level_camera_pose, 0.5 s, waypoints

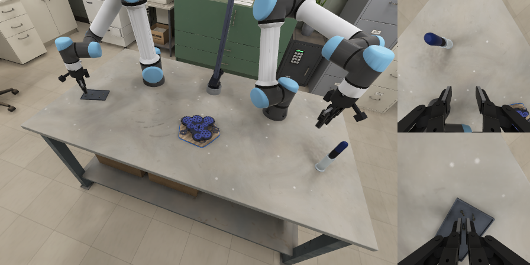R -634 746 960, 0 100 0, -51 0 86, 7. L 552 518 552, -1 100 1, -87 0 -50, 45. Camera 796, 6 75 66, 100 -7 0
R342687490500600500449500586007 L638630388499600501413500450045

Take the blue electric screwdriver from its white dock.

R342687490500600500449500586009 L667632376499600501432500426045
